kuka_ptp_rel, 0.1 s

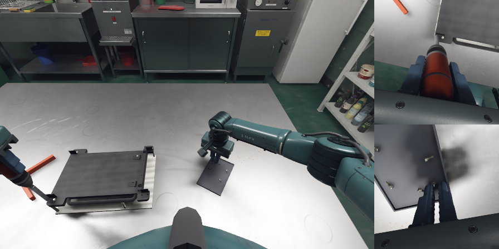R joints 62 16 -86 59 -114 72 -103, 537 -112 775, 3 -2 -100, 52 85 0, 8. L joints 74 90 -75 117 -91 89 28, 346 424 1009, 0 0 -100, 3 -100 0, 34. Torso joints 449. Base. Head 0 44. Camera 111 0 1381, 72 0 -69, 0 -100 0

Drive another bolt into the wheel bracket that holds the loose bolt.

R: GRIP(9.1)
L: PTP_REL {A1 -0.06, A2 0.04, A3 -0.04, A4 -0.09, A5 -0.03, A6 -0.09, A7 -0.13}
L: GRIP(24.1)
